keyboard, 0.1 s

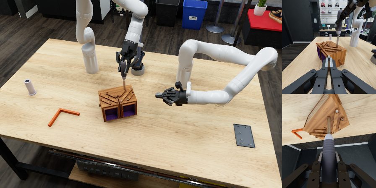R -86 749 946, -29 75 -60, 90 -1 -44, 29. L 111 851 846, -97 14 21, 21 0 98, 2. Camera 1046, 1 70 71, 100 -1 0

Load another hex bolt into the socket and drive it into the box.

R> d4 r16 s2 x29 L> x1
